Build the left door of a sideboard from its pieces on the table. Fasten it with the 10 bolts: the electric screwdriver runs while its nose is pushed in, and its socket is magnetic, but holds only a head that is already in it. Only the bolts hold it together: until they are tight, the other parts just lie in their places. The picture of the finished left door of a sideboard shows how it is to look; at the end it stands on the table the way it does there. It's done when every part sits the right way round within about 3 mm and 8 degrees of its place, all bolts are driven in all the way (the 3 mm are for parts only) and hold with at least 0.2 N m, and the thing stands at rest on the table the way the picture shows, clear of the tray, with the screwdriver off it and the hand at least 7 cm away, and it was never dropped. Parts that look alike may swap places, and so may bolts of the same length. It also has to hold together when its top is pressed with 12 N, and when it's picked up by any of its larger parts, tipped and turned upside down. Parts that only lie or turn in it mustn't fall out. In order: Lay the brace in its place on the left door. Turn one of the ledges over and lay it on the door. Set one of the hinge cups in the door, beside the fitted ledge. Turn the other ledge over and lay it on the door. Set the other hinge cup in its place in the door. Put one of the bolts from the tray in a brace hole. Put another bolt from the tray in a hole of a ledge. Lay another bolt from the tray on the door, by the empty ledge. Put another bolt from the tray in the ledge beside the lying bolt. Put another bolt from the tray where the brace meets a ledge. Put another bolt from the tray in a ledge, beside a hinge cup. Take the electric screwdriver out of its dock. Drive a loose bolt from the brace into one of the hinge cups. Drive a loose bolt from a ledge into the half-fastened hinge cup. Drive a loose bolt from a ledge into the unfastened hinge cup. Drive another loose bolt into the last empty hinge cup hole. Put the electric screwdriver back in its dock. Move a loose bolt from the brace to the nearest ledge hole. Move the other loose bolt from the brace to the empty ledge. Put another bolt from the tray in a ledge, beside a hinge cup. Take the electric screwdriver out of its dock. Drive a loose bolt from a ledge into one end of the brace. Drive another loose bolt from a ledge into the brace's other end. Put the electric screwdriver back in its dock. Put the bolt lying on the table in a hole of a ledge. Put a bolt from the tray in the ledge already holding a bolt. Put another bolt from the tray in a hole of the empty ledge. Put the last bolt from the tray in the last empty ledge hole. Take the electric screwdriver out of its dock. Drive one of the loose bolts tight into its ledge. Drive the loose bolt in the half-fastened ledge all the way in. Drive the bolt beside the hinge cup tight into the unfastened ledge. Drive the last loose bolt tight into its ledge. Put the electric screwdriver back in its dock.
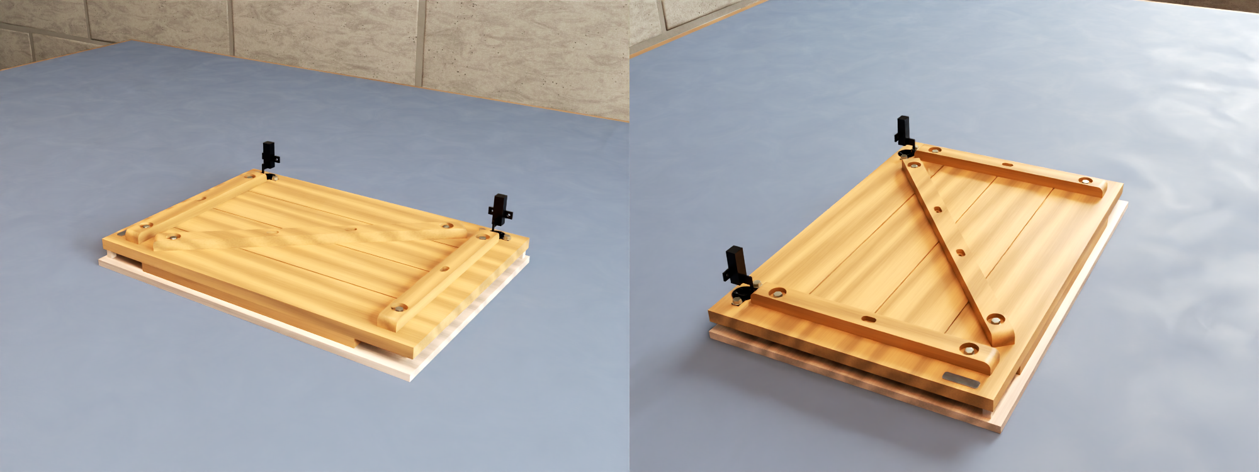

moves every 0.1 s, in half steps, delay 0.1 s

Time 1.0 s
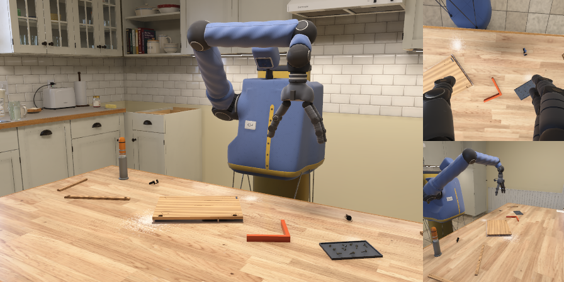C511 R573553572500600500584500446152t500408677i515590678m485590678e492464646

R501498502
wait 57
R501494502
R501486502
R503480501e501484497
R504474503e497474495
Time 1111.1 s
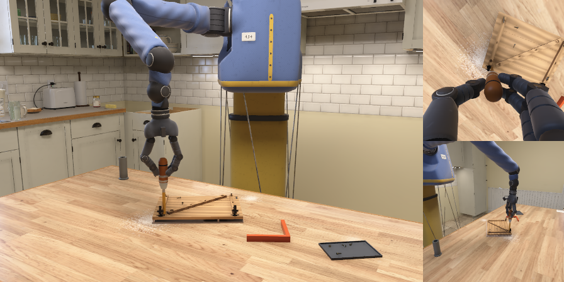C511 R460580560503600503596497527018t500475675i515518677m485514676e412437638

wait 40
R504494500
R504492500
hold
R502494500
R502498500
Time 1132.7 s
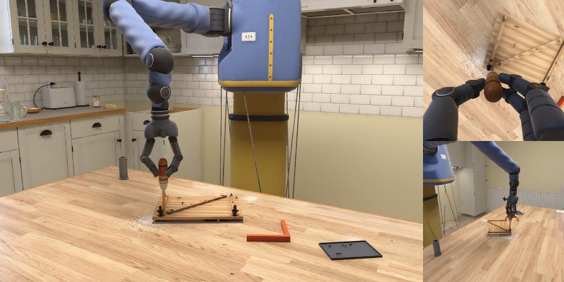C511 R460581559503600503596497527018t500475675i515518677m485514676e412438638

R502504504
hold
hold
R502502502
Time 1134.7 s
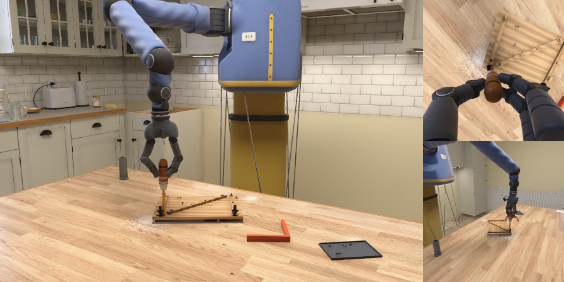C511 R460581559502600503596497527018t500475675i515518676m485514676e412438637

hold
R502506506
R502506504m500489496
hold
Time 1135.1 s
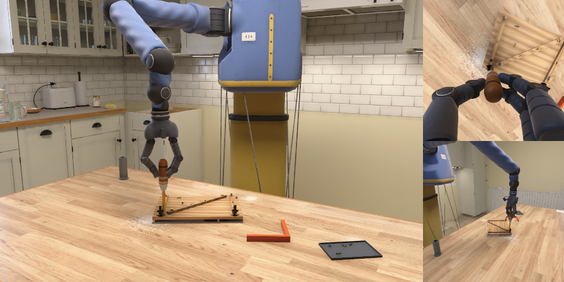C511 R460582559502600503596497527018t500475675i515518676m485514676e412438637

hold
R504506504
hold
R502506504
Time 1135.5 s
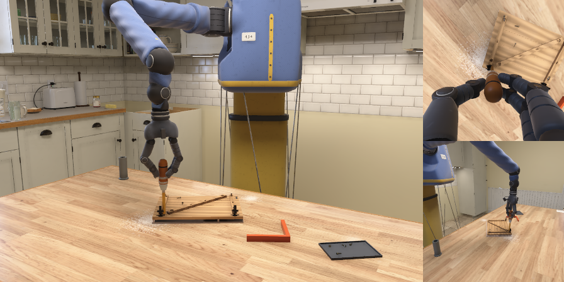C511 R460582559502600503596497527018t500475675i515518676m485514676e412438637

Rt500520492
hold
hold
R502496502
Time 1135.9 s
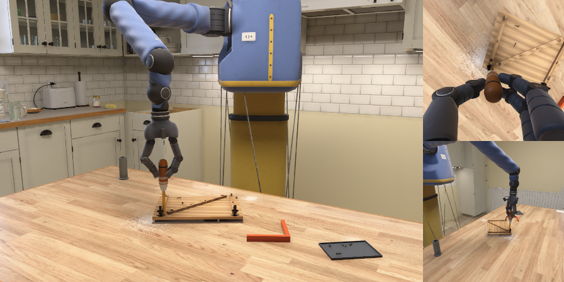C511 R460582559502600503596497527018t500475675i515518676m485514676e412438637

hold
hold
hold
hold
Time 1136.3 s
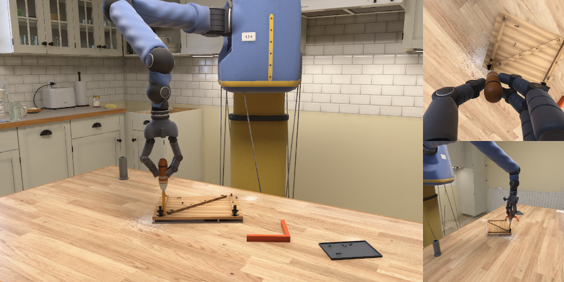C511 R460581559503600503596497527018t500475675i515518676m485514676e412438637

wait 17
Rm500489495
hold
hold
hold
hold
hold
hold
hold
hold
hold
R502500504
R502496506
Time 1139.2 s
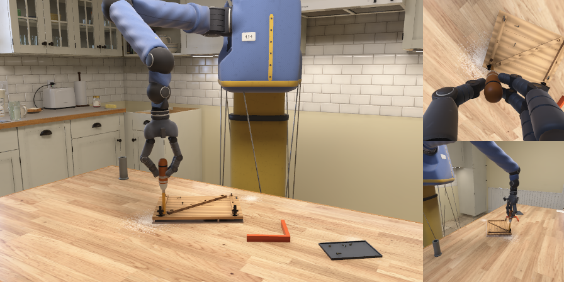C511 R460581559503600503596497527018t500475675i515518676m485514676e412438637

R504494508
hold
hold
R502496502
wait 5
R502498502
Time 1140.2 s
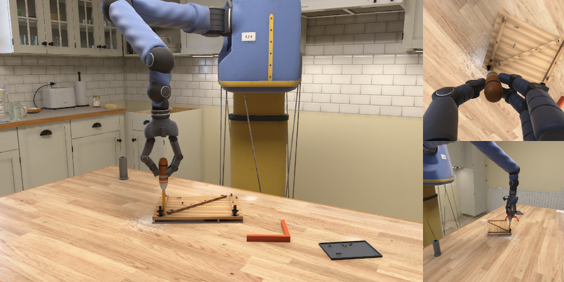C511 R460581559502600503596497527018t500475675i515518677m485514676e412437638

R502500502
R502496502
hold
R502496502
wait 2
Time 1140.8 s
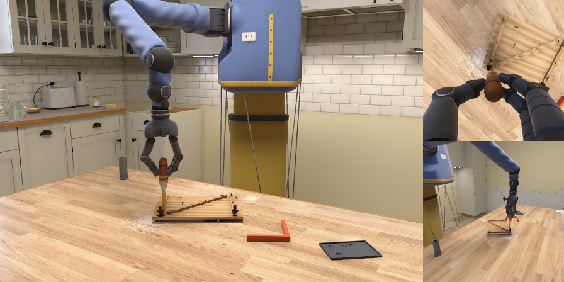C511 R460580559503600503596497527018t500475675i515518677m485514676e412437638

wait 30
R502494502
R502492502
hold
R502494500
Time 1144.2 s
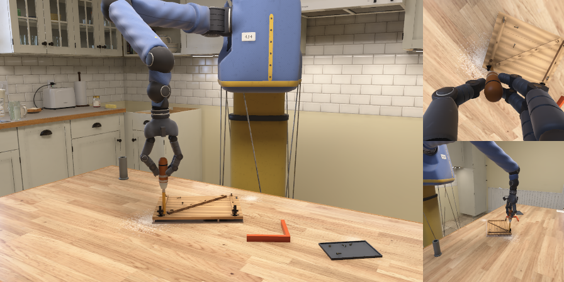C511 R460580559503600503596497527018t500475675i515518677m485514676e411437638

R504498500
hold
R502500502
R502500502
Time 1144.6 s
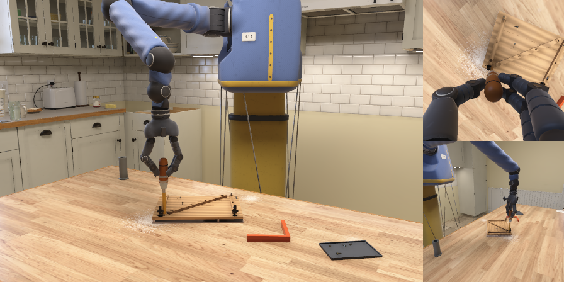C511 R460580559503600503596497527018t500475675i515518677m485514676e412438638

R502494502
hold
R502496502
hold
hold
hold
hold
hold
hold
hold
hold
hold
hold
hold
hold
hold
Rm500489496
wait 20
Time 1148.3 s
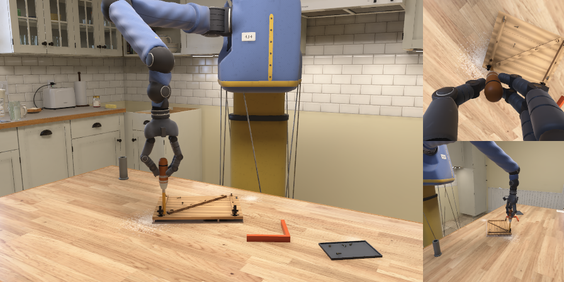C511 R460580559503600503596497527018t500475675i515518677m485514676e412438638

hold
hold
hold
hold
Rm500489495
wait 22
R502498502
hold
R504500504
R504502504
R502504502
R500506502
hold
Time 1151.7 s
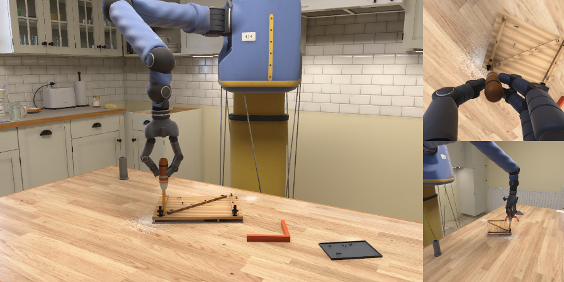C511 R460581559502600503596497527018t500475675i515518677m485514676e412438638

hold
hold
hold
Rm500489496
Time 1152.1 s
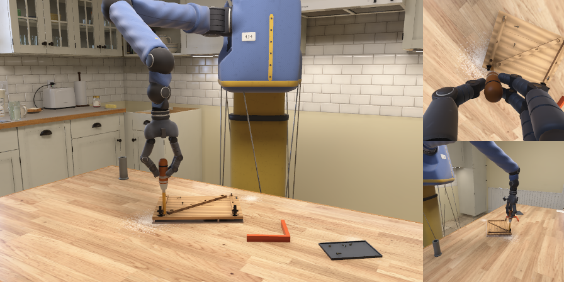C511 R460581559503600503596497527018t500475675i515518677m485514676e412438638

hold
R500502504
hold
R502504504
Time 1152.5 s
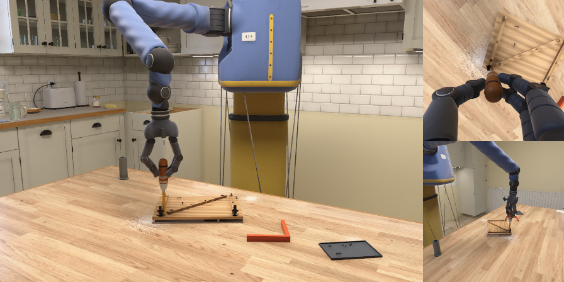C511 R460581559503600503596497527018t500475675i515518677m485514676e412438638

hold
hold
hold
hold
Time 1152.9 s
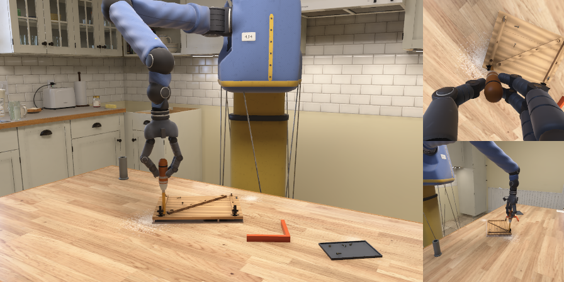C511 R460581559503600503596497527018t500475675i515518677m485514676e412438638

R502504504
hold
R502504502
hold
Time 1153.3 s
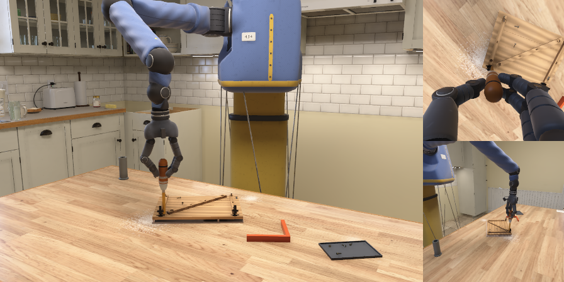C511 R460581559503600503596497527018t500475675i515518677m485514676e412438638

R502506504
R502506504
hold
hold
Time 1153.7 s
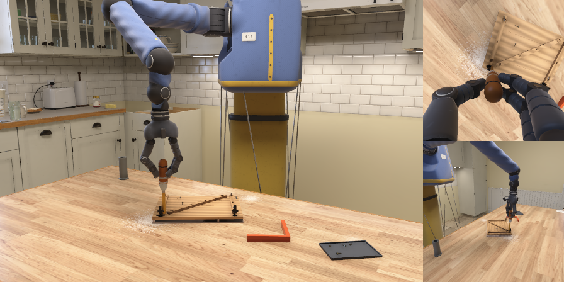C511 R460582559503600503596497527018t500475675i515518677m485514676e412439638

hold
hold
hold
R502506506
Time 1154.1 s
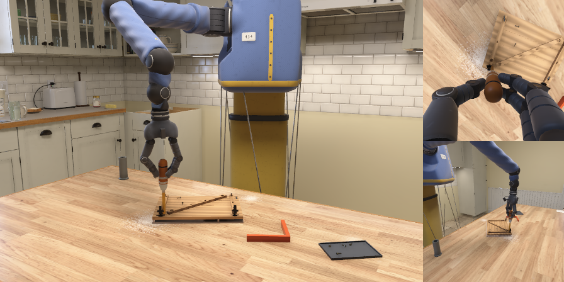C511 R460582559503600503596497527018t500475675i515518676m485514676e412439638

hold
R502496502
R502496502
hold
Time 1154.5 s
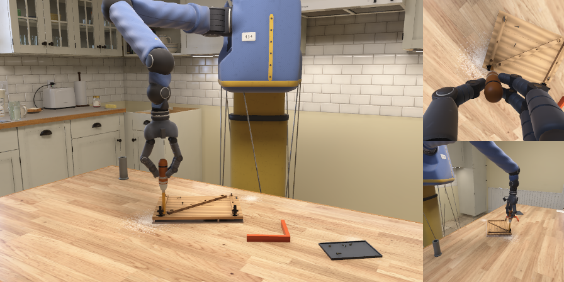C511 R460582559503600503596497527018t500475675i515518676m485514676e412438638

hold
hold
hold
hold
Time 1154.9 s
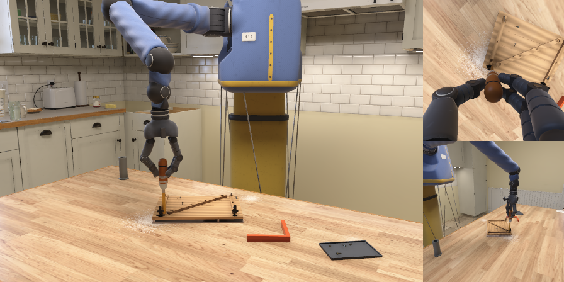C511 R460581559503600503596497527018t500475675i515518677m485514676e412438638

hold
hold
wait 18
R502500504
R502496504
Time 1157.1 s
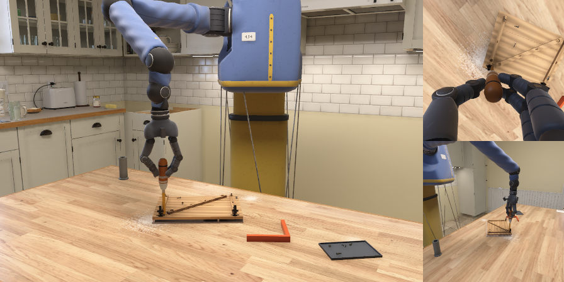C511 R460581559503600503596497527018t500475675i515518677m485514676e412438638

R504494504
R504496504
hold
R502496502
hold
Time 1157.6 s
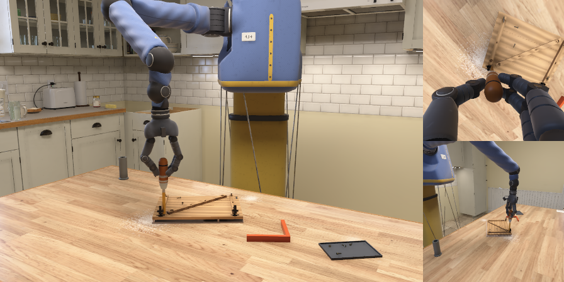C511 R460581559503600503596497527018t500475675i515518677m485514676e411438638

hold
hold
hold
hold
R502498502
R502500502
R502496502
hold
R502496502
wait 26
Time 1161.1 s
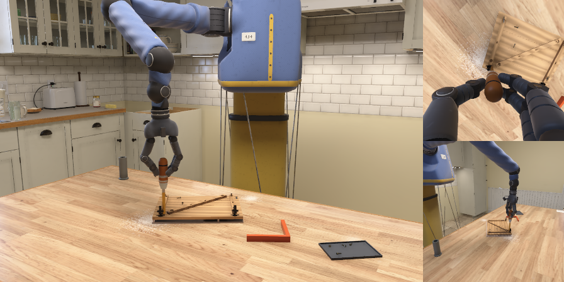C511 R460580559503600503596497527018t500475675i515518677m485514676e411438638

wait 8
R502494502m500488495
R504492502
R504490502
R504492500
R502496500
R502500500
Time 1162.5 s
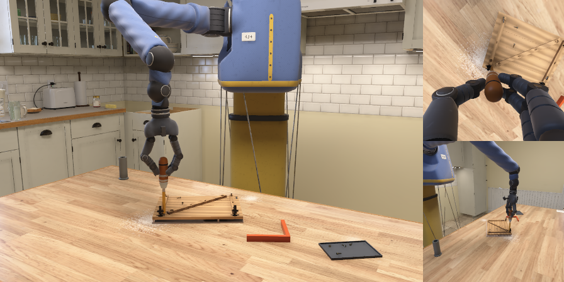C511 R460580559503600503596497527018t500475675i515518677m485514676e411438638

R502500502
R504500502
R504500500
R502494502
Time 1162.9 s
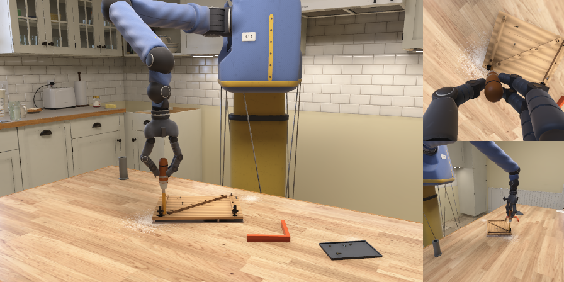C511 R460581559503600503596497527018t500475675i515518677m485514676e412438638

hold
hold
R502496502
hold
hold
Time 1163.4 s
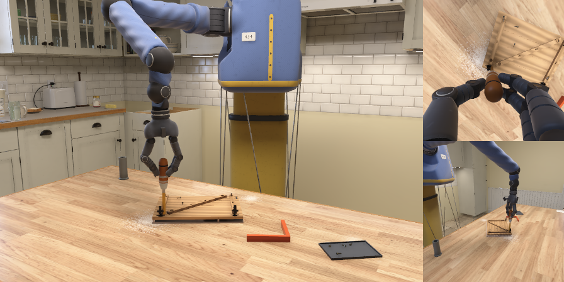C511 R460581559503600503596497527018t500475675i515518677m485514676e412438638

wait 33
R502492502
hold
R504494500
hold
R504498502
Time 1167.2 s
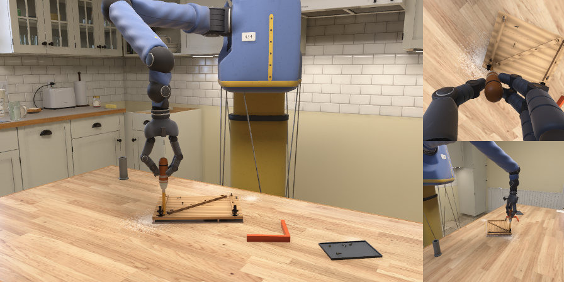C511 R460580559503600503596497527018t500475675i515518677m485514676e412438638

R504500502
R502494502
hold
R502496502
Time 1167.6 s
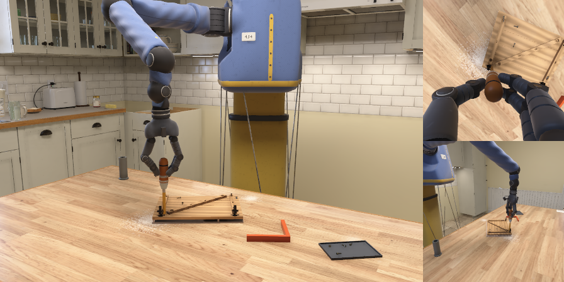C511 R460580559502600503596497527018t500475675i515518677m485514676e412438638

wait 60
R502494502
R502492502
hold
R502496502
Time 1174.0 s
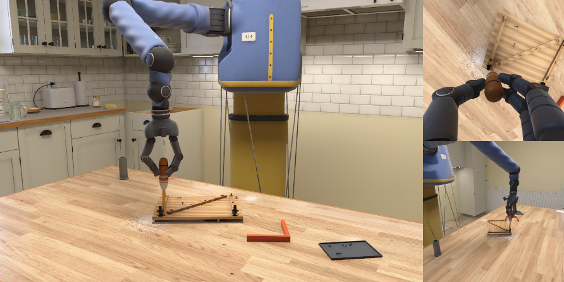C511 R460580559503600503596497527018t500475675i515518677m485514676e412438638

R502500504
R502500504
R502496502
hold
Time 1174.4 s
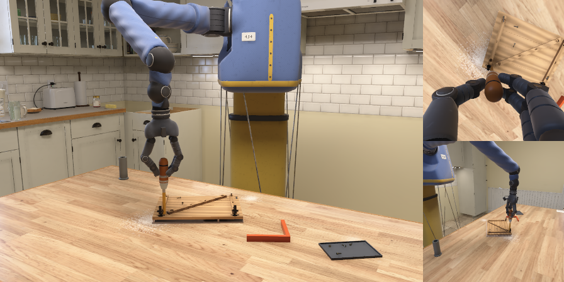C511 R460581559503600503596497527018t500475675i515518677m485514676e411438638

hold
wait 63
R502494504
R502492504
R504492502t500520493
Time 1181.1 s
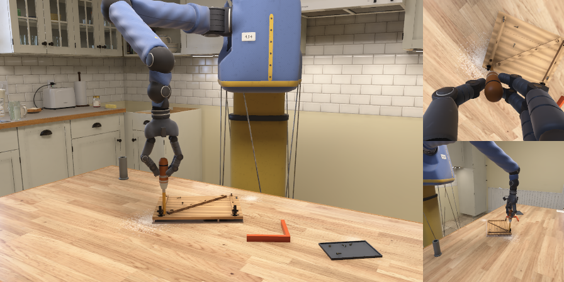C511 R460580559503600503596497527018t500475675i515518677m485514676e411438638

hold
R504498502
R502500502i500480491
R502500502
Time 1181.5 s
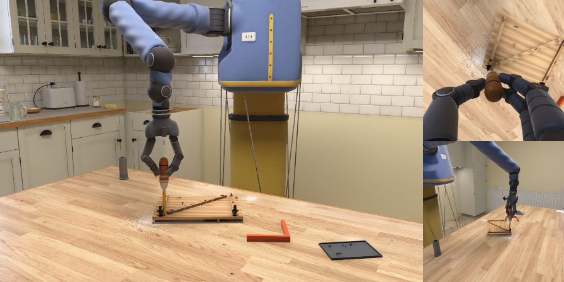C511 R461580559502600503596497527018t500475675i515518677m485514676e411438638

R502496502
hold
hold
hold
hold
hold
Rt500520492
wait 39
Ri500480492
hold
hold
hold
hold
hold
hold
hold
hold
hold
hold
hold
hold
hold
hold
hold
hold
hold
hold
hold
hold
R502494502
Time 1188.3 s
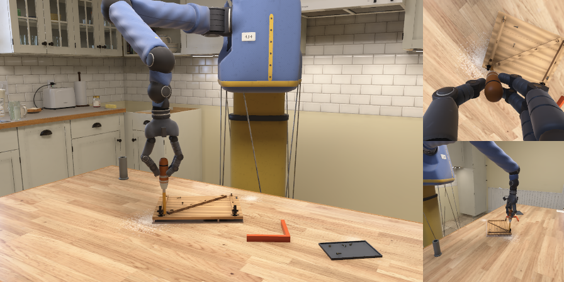C511 R461580559502600503596497527018t500475675i515518677m485514676e412438638

R500492502
hold
R502496502
R502498502
R502500500
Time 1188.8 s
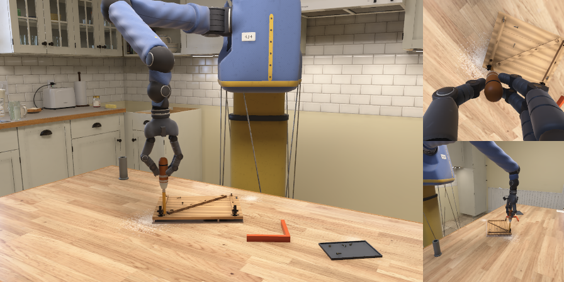C511 R460580559503600503596497527018t500475675i515518677m485514676e411438638

hold
R502494504
hold
R502496502
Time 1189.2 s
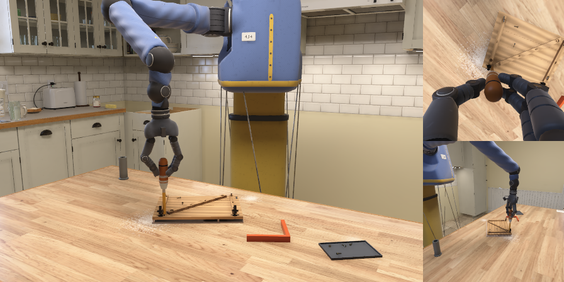C511 R460580559502600503596497527018t500475675i515518677m485514676e411438638

hold
hold
hold
hold
Rm500489495
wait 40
Rm500489496
hold
hold
Ri500480491
hold
hold
hold
hold
hold
hold
hold
hold
hold
hold
hold
hold
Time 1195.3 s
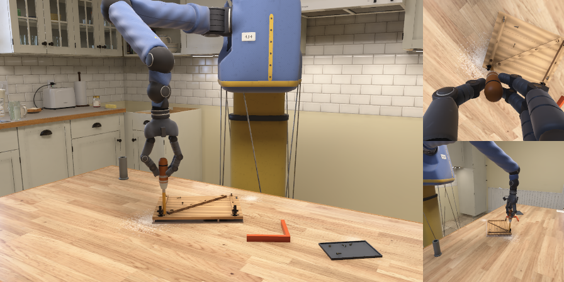C511 R460580559503600503596497527018t500475675i515518677m485514676e411439638

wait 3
R502494502
R502492500
R500492502
hold
R502498502
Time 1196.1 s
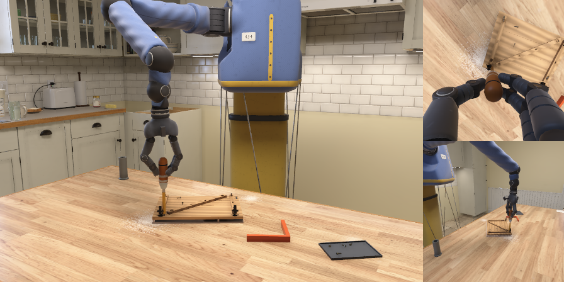C511 R460580559503600503596497527018t500475675i515518677m485514676e411438638

R504500502
R504502502
R502500500
R502494502
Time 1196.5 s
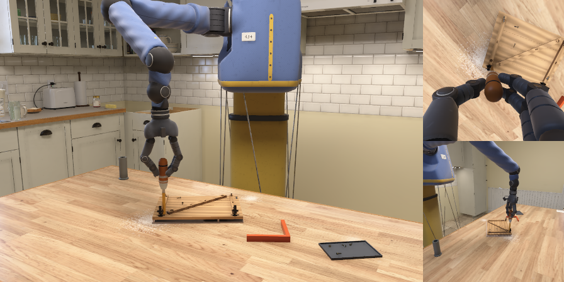C511 R460581559503600503596497527018t500475675i515518677m485514676e411439638

hold
hold
R502496502
hold
hold
hold
hold
hold
hold
hold
hold
hold
hold
hold
hold
hold
hold
Ri500480492
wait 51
R502494502
R502492502
